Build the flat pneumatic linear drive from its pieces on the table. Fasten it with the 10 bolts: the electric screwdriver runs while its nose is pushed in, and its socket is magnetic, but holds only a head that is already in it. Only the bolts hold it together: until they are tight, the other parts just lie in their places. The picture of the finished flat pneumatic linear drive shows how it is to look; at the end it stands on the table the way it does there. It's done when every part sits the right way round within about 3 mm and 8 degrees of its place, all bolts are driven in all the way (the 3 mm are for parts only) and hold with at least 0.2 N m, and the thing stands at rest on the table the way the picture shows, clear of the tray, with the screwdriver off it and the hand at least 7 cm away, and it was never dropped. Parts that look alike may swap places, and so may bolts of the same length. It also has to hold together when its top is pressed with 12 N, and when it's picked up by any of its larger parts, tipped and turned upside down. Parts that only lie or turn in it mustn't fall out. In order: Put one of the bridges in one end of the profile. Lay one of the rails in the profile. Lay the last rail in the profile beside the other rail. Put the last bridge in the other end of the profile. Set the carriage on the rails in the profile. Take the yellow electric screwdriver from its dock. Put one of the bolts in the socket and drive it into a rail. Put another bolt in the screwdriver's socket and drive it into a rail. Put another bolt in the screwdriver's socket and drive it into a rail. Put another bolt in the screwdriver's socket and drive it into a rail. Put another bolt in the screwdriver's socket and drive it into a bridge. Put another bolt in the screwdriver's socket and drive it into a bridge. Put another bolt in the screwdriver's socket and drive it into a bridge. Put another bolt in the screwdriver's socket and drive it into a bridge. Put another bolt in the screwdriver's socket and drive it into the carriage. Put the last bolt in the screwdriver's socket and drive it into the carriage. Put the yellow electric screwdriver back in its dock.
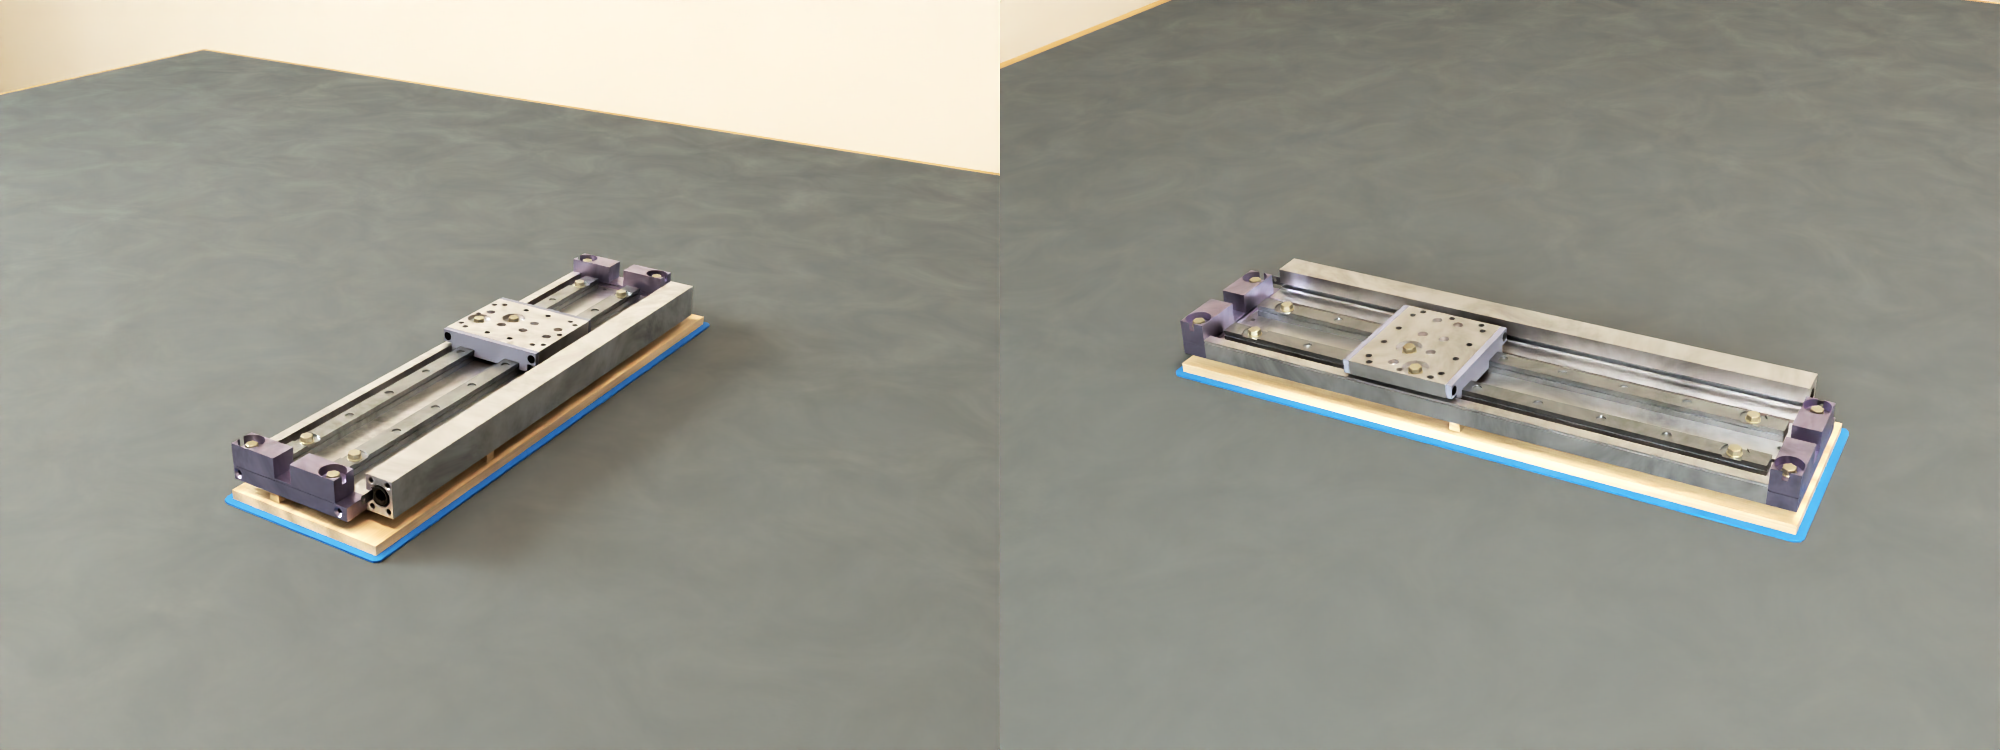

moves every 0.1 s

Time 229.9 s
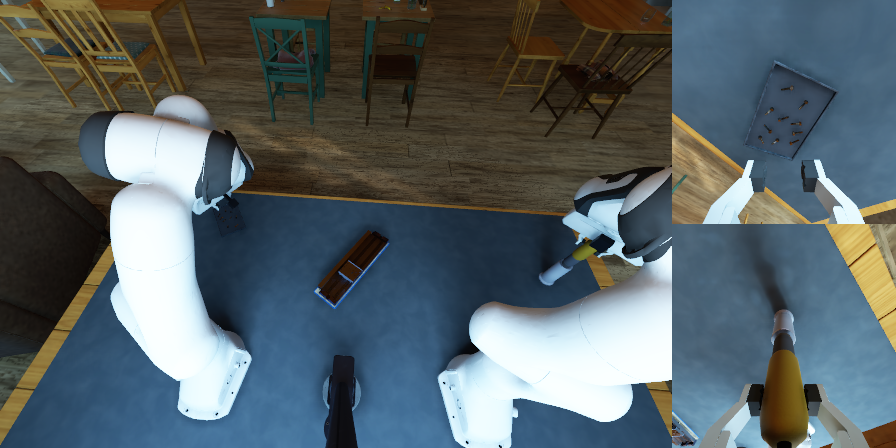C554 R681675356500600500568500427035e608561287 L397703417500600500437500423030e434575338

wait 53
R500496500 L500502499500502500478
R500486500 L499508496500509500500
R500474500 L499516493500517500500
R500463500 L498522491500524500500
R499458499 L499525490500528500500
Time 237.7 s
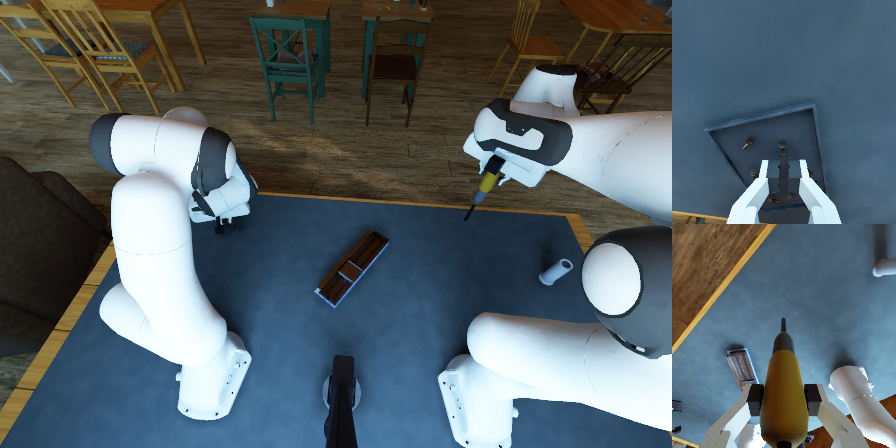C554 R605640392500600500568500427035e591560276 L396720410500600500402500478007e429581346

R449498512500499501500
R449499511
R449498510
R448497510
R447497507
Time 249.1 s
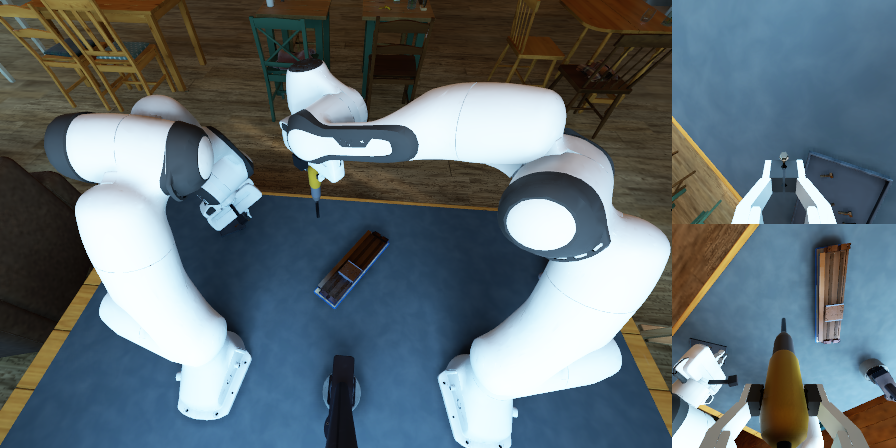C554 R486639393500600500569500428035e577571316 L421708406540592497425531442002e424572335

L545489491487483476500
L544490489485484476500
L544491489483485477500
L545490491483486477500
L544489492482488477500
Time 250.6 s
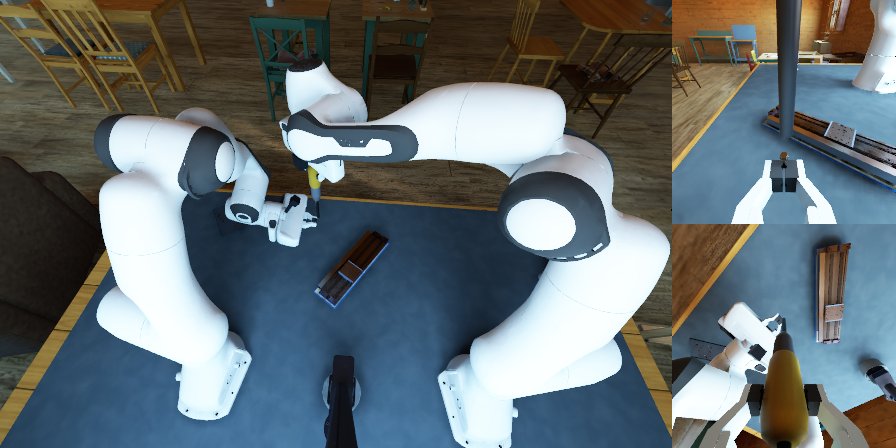C554 R486639393500600500569500428035e577571316 L485695393599515492491500400002e430579345

hold
L501500500
hold
hold
hold
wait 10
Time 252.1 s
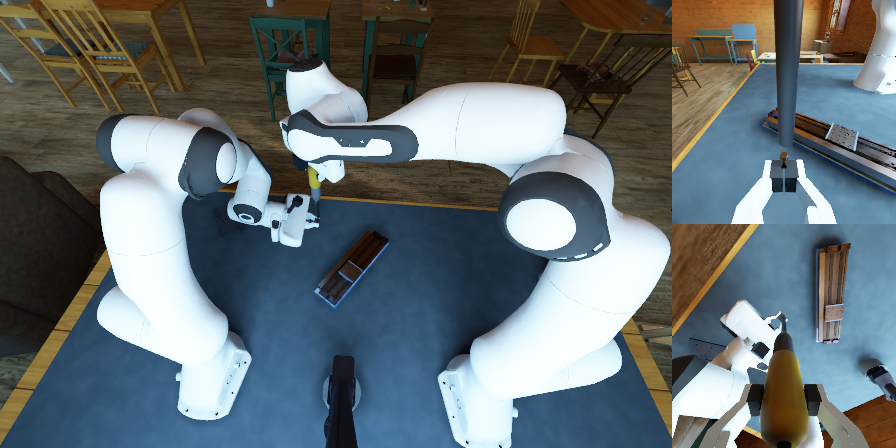C554 R486639393500600500569500428035e577571316 L487695393599515492492500400002e430580345

L499497499
L499494499
L500493500
L500494500
L500495500
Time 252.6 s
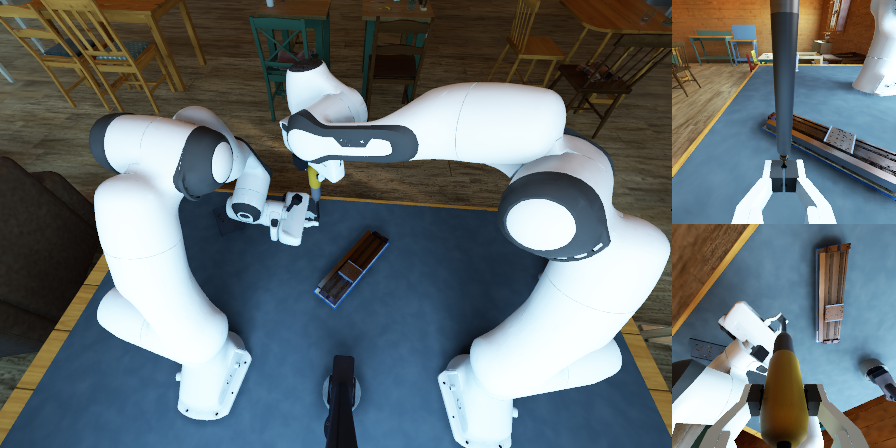C554 R486639393500600500569500428035e577571316 L486692393599515492492500400002e430578343

L500496500
hold
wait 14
L500499500
hold
L500499500
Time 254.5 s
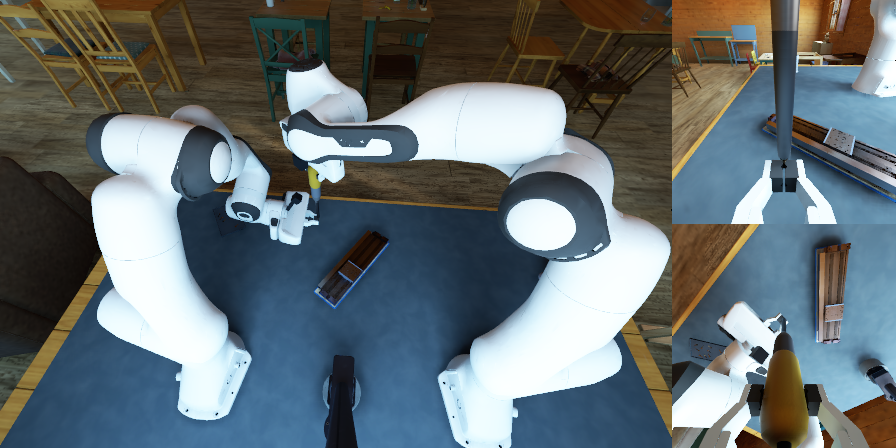C554 R486639393500600500569500428035e577571316 L486691393599515492492500400002e430577342

L499499501
hold
L499499500
L500499499
L501499499
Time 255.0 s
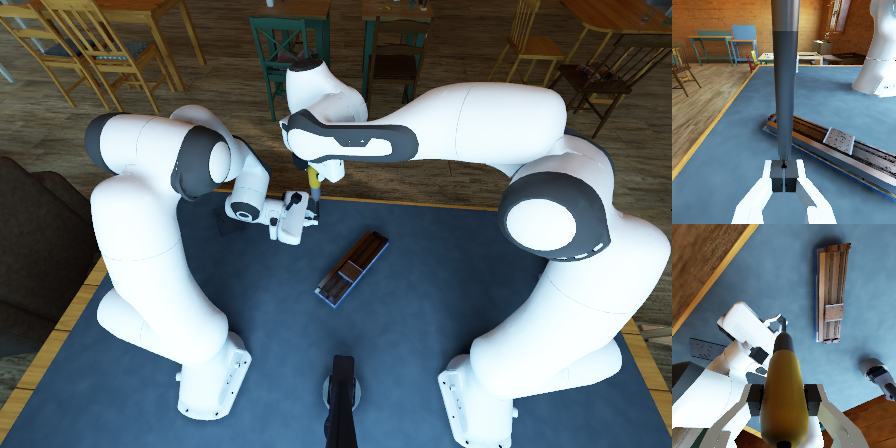C554 R486639393500600500569500428035e577571316 L486691393599515492492500400002e429577342

hold
L501499500
L500499501
hold
R499500500500495500500
R499500499500487500500
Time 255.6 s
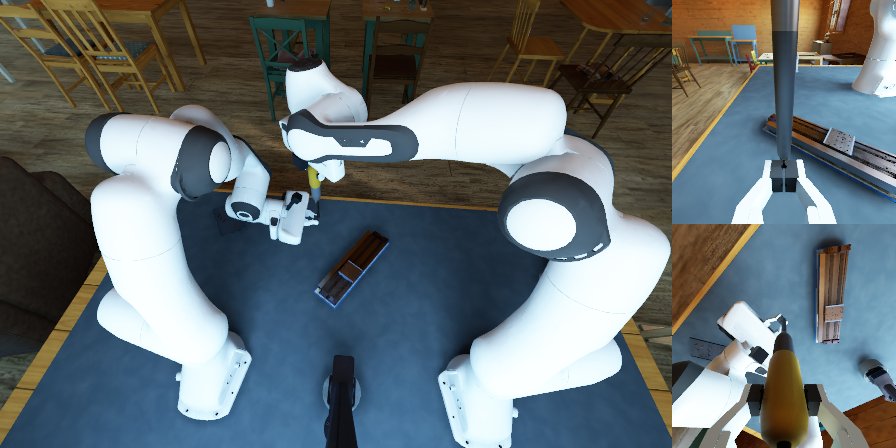C554 R486639393500600500571500430035e577571316 L486691393599515492492500400002e429577342

R500500499500482501500
R500499500500481500500
R500498501499482500500
R500498500499482500500
R500498500500481500500 L499500500
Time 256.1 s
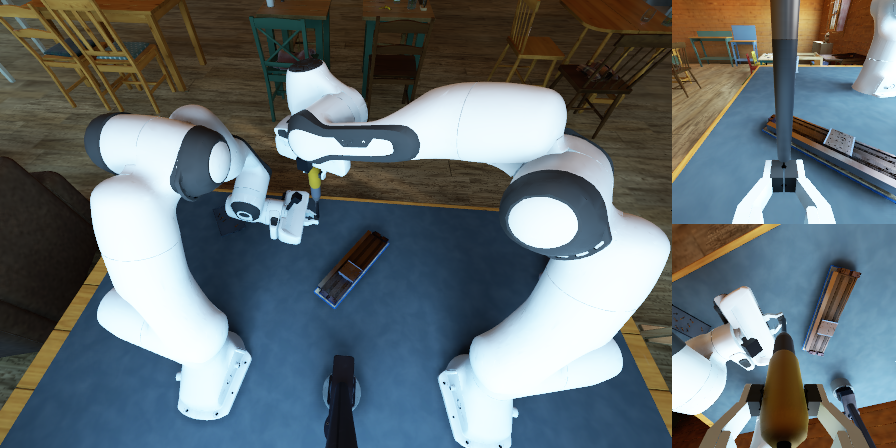C554 R486639393500600500591500458035e577572316 L486691393599515492492500400001e429577342

R499498499500481500500
R500498499499482500500
R501498499499482500500
R500498499500481500500
R500499500499481500500
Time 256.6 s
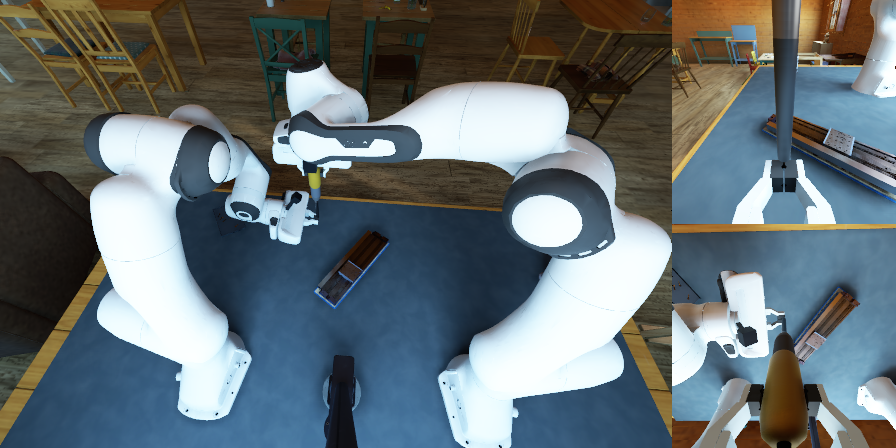C554 R486639393500600501600500494035e578572317 L486690393599515492492500400001e429577342

R500499501499482500500
R500499500499482500500
R500499499500482500500e504502505
R500499499500482500500
R500498500499488500500
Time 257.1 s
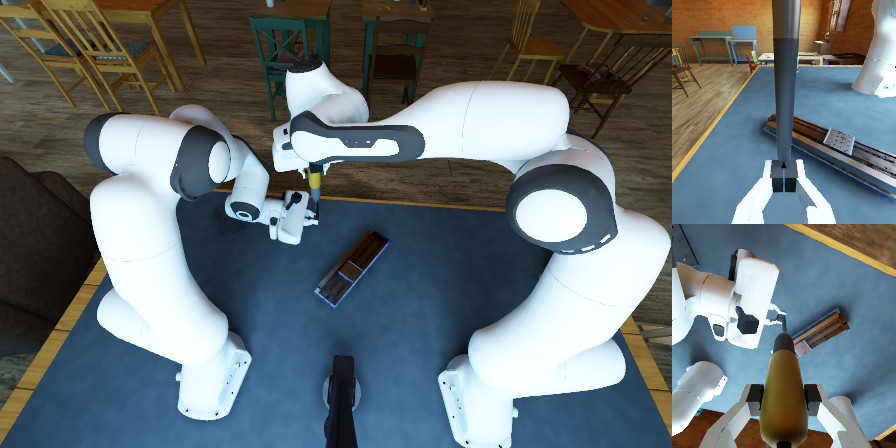C554 R485639393500600500596500529035e580572319 L486691393599515492492500400001e429577342

R500498500499499500500 L501500501
R500498500499504500500
hold
L500500500
hold
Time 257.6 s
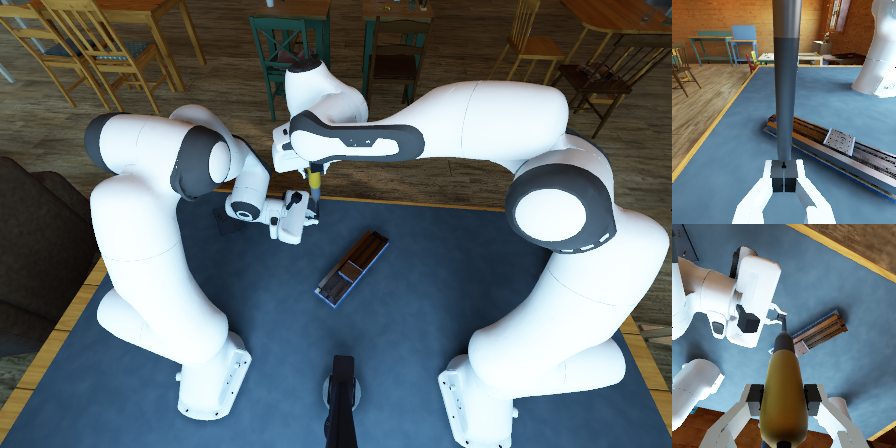C554 R485639393500600500596500529035e579572319 L486691393599515492492500400001e429577342

hold
L500500500
hold
R500499499499501500500 L500501500
R500499499499504500500
R500499499499508500500
R500498500499513500500
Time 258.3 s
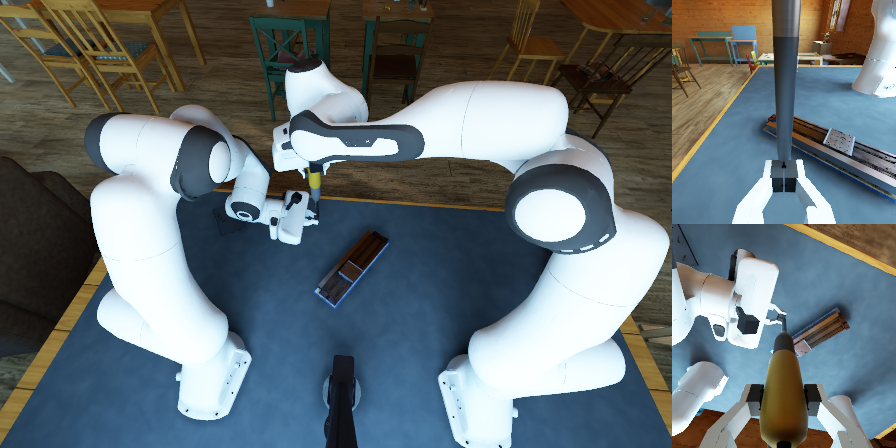C554 R485639393500600500597500523035e579572319 L486691393599515492492500400001e429577342

R500499500499517500500
R500499499499518500500
R500499499499517500500
R500499499499510500500 L500500500
hold
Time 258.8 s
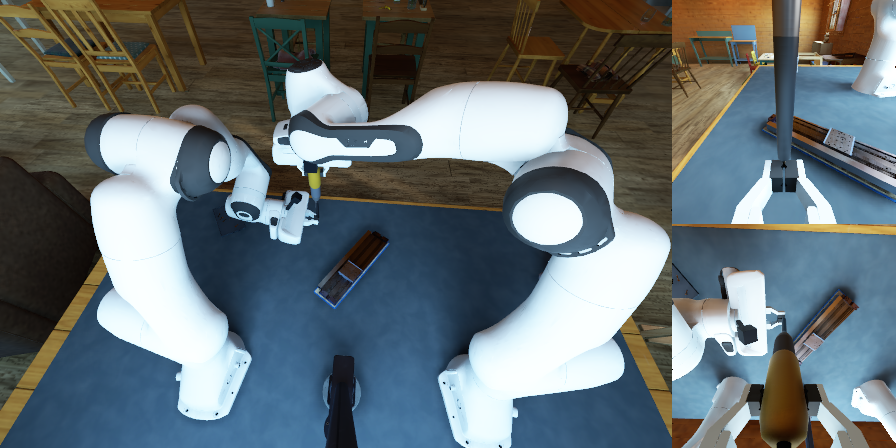C554 R485639393500600500600500494035e578572317 L486691393599515492492500400002e429577342

hold
hold
R500499500
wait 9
L500500500500500500515
L500500500500500500507
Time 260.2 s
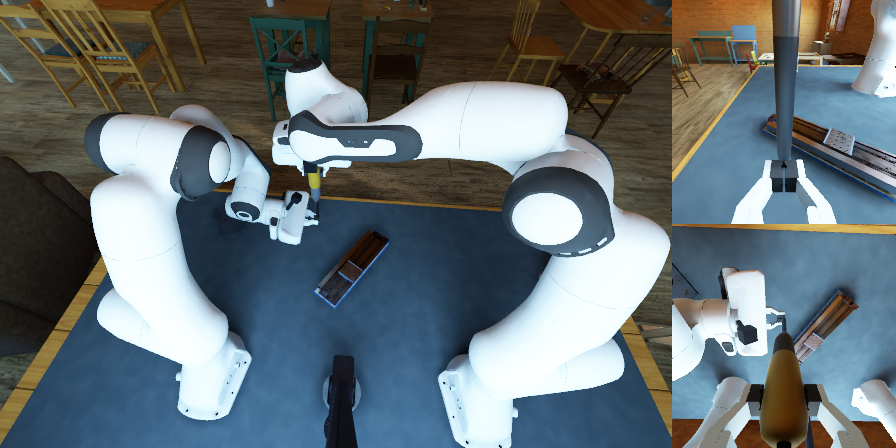C554 R485639393500600500600500494035e578572318 L486691393599515492492500400003e429577342

hold
hold
L500501500
L500504500
L500508499
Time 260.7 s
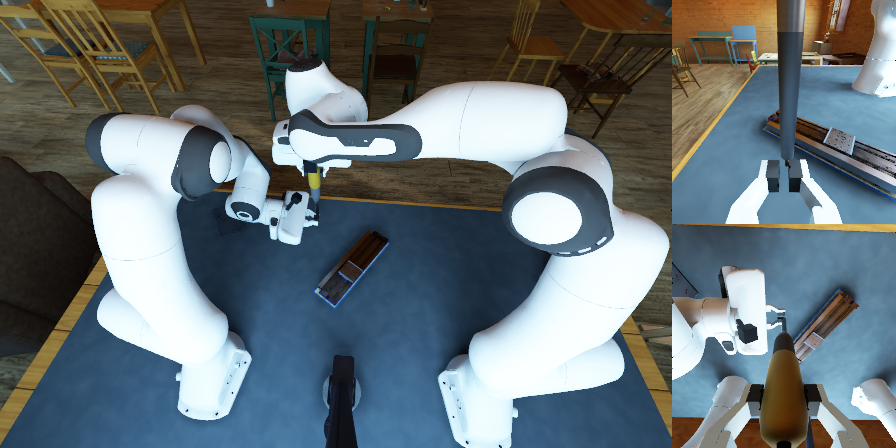C554 R485639393500600499600500494035e578572318 L486691393599515492492500400008e429577342

L500511499
L500511500
L500506501
R500499500501500500500 L500502500
hold
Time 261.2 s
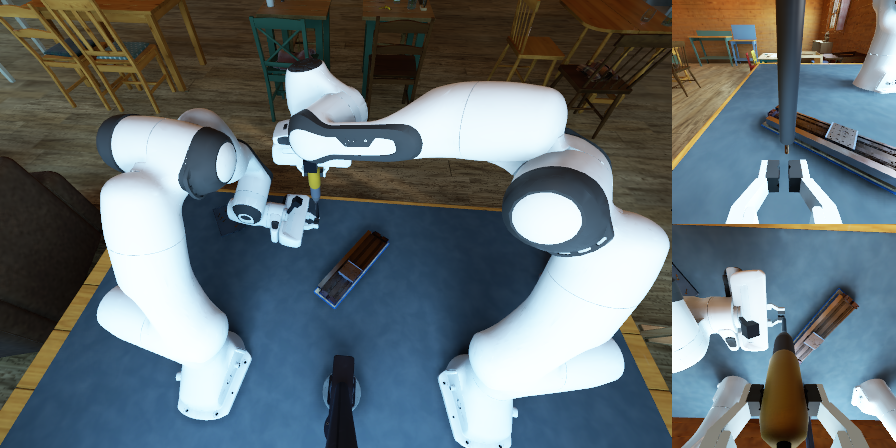C554 R485639393500600500600500494035e578572318 L486695393599515492492500400008e430580345

hold
hold
hold
hold
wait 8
R504498499
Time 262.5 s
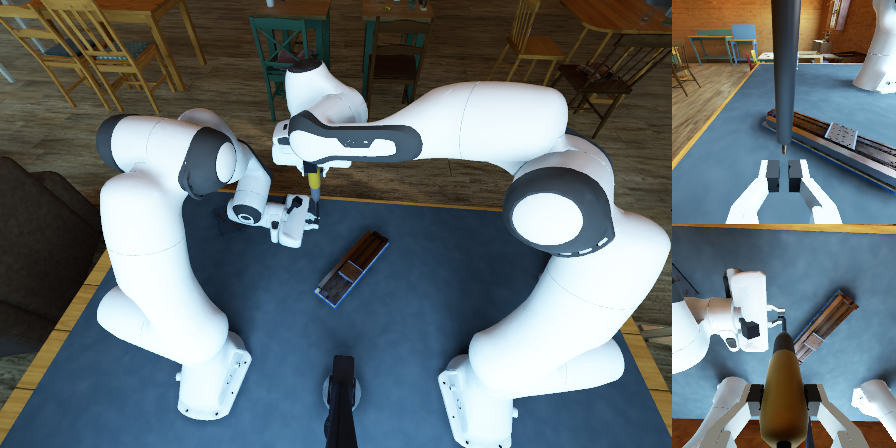C554 R486639392500600500600500494035e578572317 L486695393599515492492500400008e430580345

R514498498
R526500497
R536506497
R542512497
R544515497
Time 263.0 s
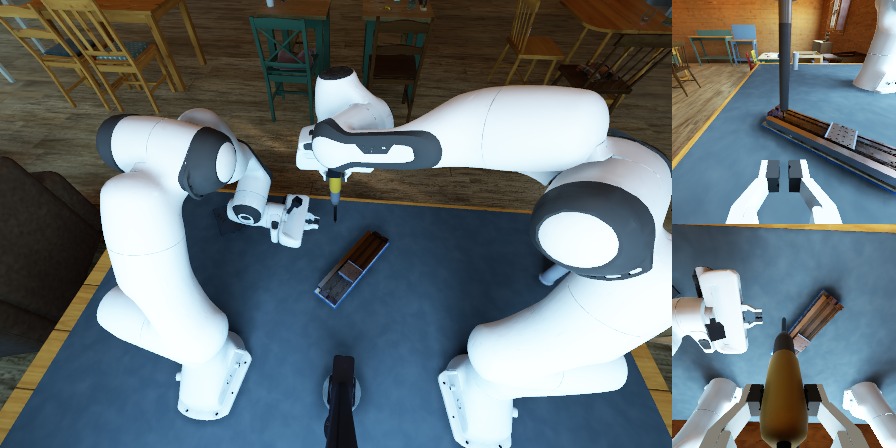C554 R502643391499600500600501495035e583566307 L486695393599515492492500400008e430580345

R545515496
R547515495
R548515495
R547516495499500499500
R546518495
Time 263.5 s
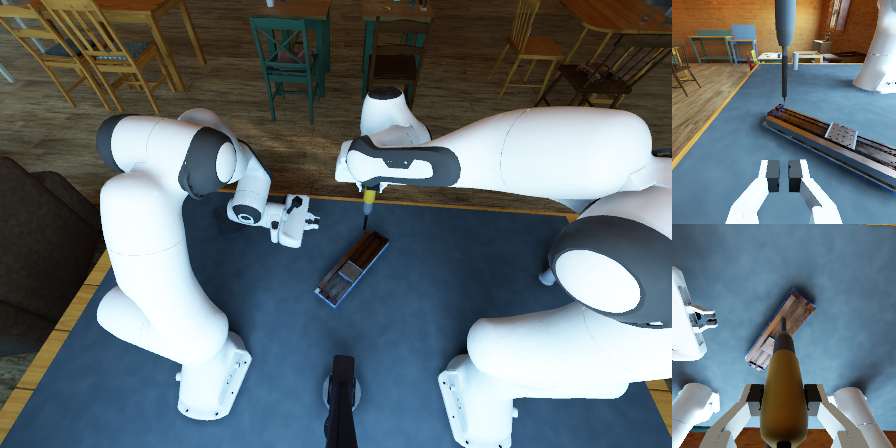C554 R528652389499600499600501495035e585561292 L486695393599515492492500400008e430580345

R542519495
R533519496
R521519497
R511519498500500500500
R505517498
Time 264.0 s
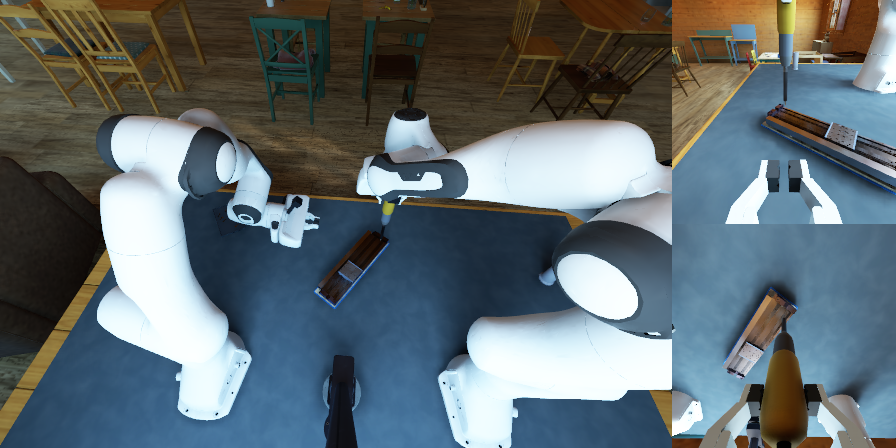C554 R540662387499600499600501495035e585561288 L486695393599515492492500400008e430580345

R502512499
R500505500
hold
hold
hold
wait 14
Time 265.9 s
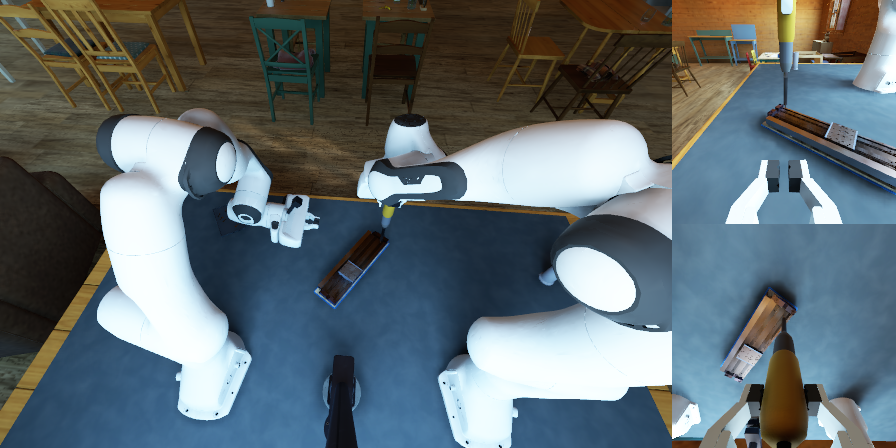C554 R541665387499600499600501495035e586561290 L486695393599515492492500400008e430580345

hold
hold
hold
hold
hold
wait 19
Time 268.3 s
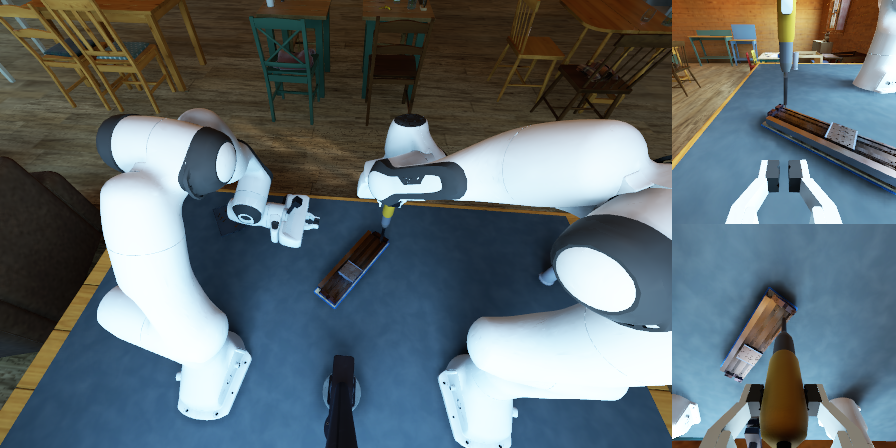C554 R541665387499600499600501495035e586561290 L486695393599515492492500400008e430580345

hold
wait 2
R500501500
R500502500
R500503500
R500503500
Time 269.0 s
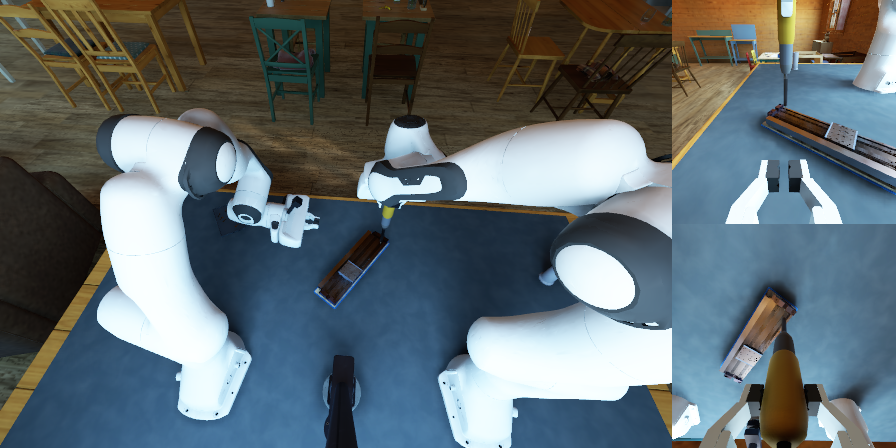C554 R541666387499600499600501495035e586561291 L486695393599515492492500400008e430580345

hold
R500501499
hold
R500501499
R500501500
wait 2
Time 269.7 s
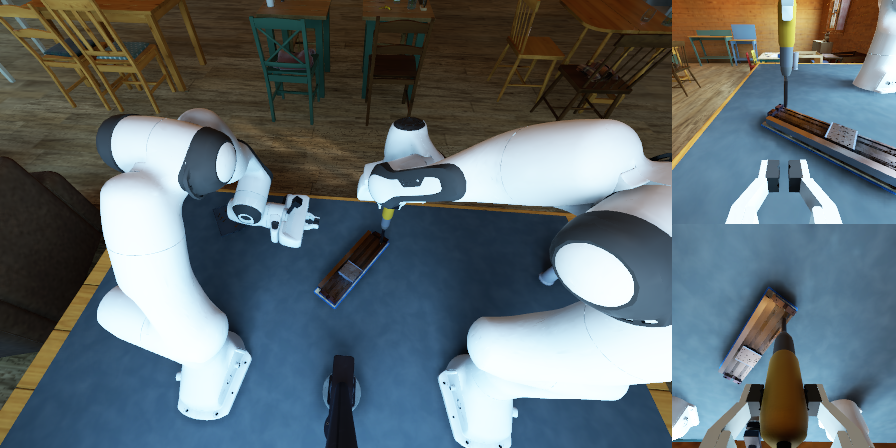C554 R541667387499600499600501495035e586561291 L486695393599515492492500400008e430580345

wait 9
R500500499
hold
R499500500
R499501502
hold
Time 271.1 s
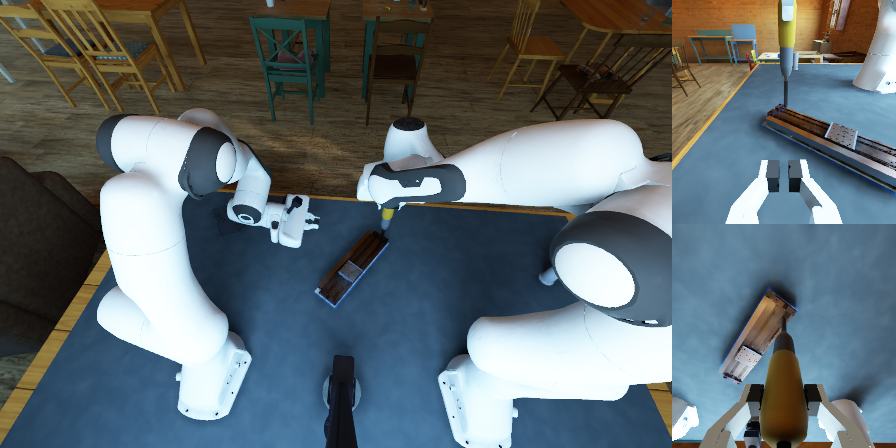C554 R541667387500600499600500495035e586561292 L486695393599515492492500400008e430580345

R501500502
R502500501
R502500500
R502500498
hold
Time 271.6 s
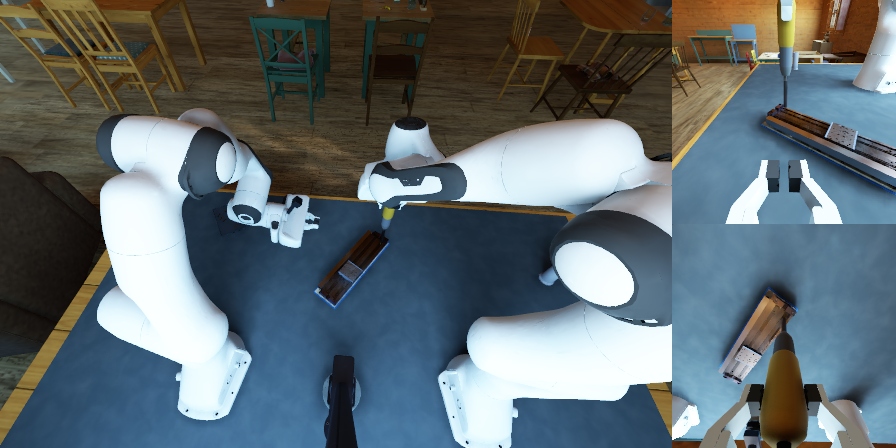C554 R541667387499600500600501495035e586561291 L486695393599515492492500400008e430580345

R500500498
R499500498
R498500499
R498501499
hold
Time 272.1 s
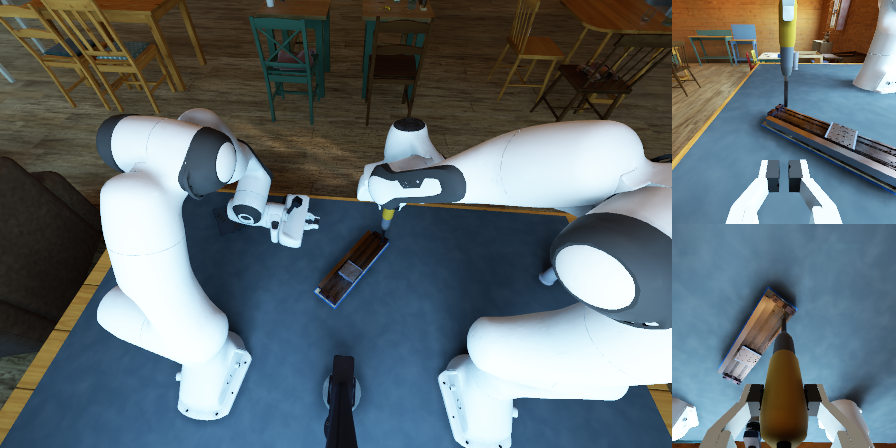C554 R541667387500600500600500495035e586561291 L486695393599515492492500400008e430580345

R498500500
hold
R499501501
R499500501
R499500502
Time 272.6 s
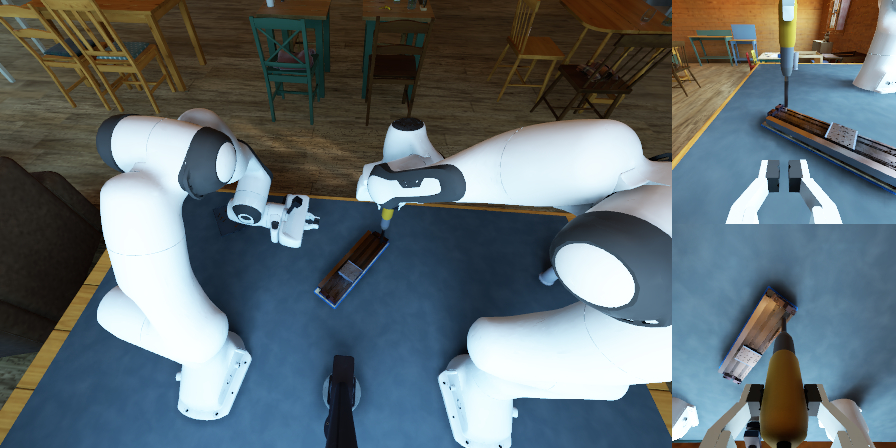C554 R540667387500600499600500495035e586561291 L486695393599515492492500400008e430580345

hold
R501500503
R500500501
R500500499
R499501498
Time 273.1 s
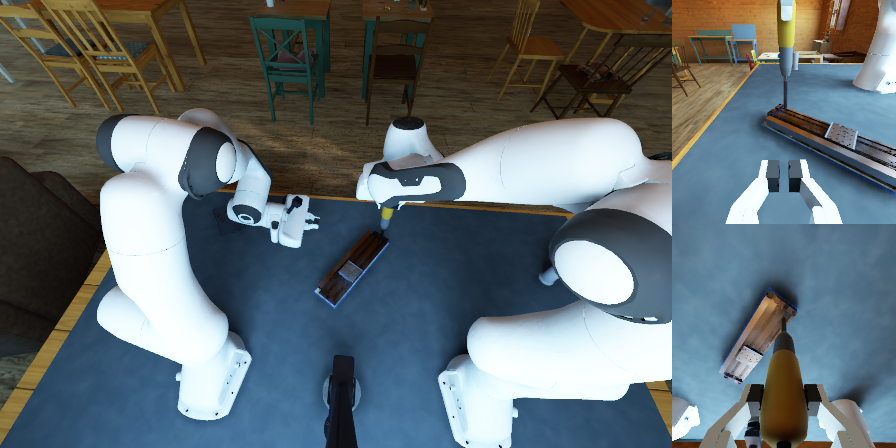C554 R540667387500600500600500495035e586561292 L486695393599515492492500400008e430580345

hold
R500501500
hold
R501500502
R502500502
R503500501
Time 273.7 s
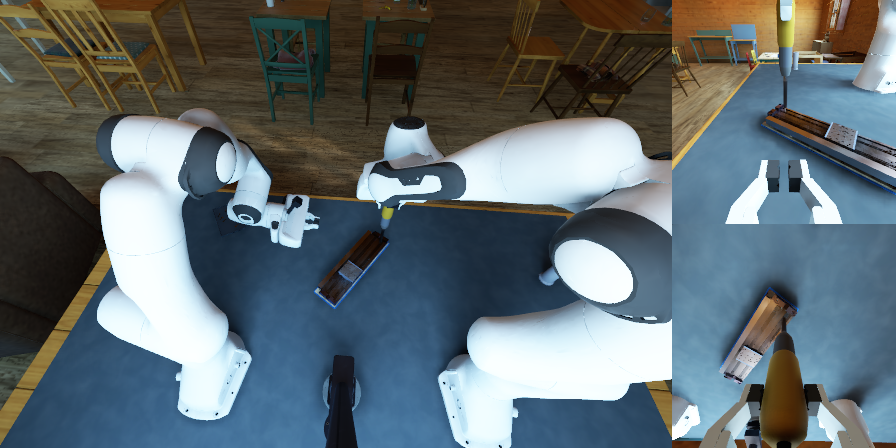C554 R541667387499600499600501495035e586561292 L486695393599515492492500400008e430580345

R503500501
hold
R501501499
hold
R501500499
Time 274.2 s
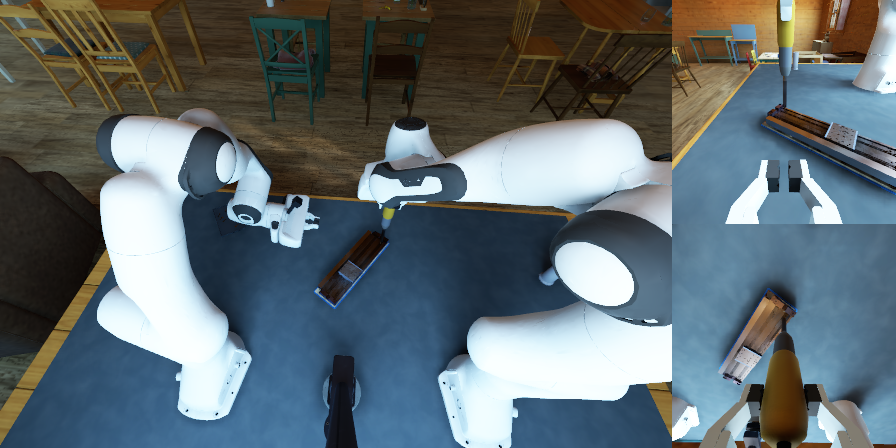C554 R541667387499600500600501495035e586561292 L486695393599515492492500400008e430580345

R501500498
hold
R500500498
hold
R500501498
